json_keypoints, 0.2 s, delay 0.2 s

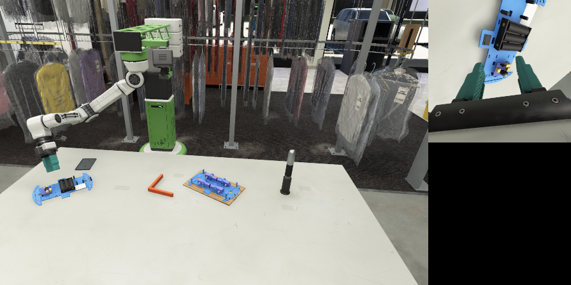R 816 -286 92, 38 33 -87, 30 84 45, 53. Base. Camera 1821 567 810, -88 -6 -46, -8 100 2
{"arm": {"points": [770.8, -325.3, 196.4, 805.0, -316.8, 76.0, 826.7, -255.1, 108.7]}, "base": [0.0, 0.0, 0.000]}

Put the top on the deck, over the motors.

{"arm": {"points": [800.8, -277.8, 220.8, 825.0, -302.8, 98.3, 815.3, -219.2, 108.7]}}
